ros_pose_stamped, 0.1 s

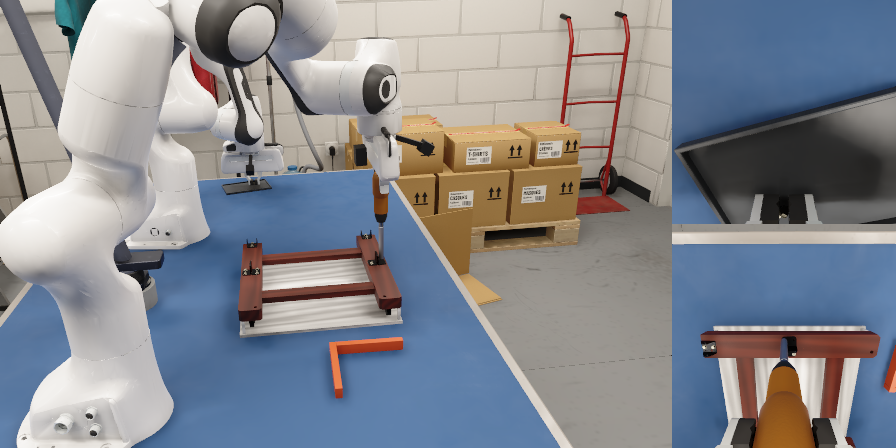R 532 -4 233, 3 0 -100, 0 -100 0, 35. L 245 738 17, 0 0 -100, -100 5 0, 6. Camera 319 -1138 618, 9 92 -38, 99 -11 -3
right_pose: {position: {x: 0.5323, y: -0.0036, z: 0.2329}, orientation: {x: -1.000, y: 0.001, z: -0.016, w: 0.001}}
right_gripper: {position: 0.0352}
left_pose: {position: {x: 0.2454, y: 0.7381, z: 0.0174}, orientation: {x: -0.688, y: 0.726, z: 0.000, w: 0.002}}
left_gripper: {position: 0.0058}

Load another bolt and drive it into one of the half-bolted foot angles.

right_pose: {position: {x: 0.5320, y: -0.0037, z: 0.2309}, orientation: {x: -1.000, y: 0.001, z: -0.016, w: 0.002}}
right_gripper: {position: 0.0000}
left_pose: {position: {x: 0.2446, y: 0.7318, z: 0.0164}, orientation: {x: -0.688, y: 0.726, z: 0.000, w: 0.001}}
left_gripper: {position: 0.0000}
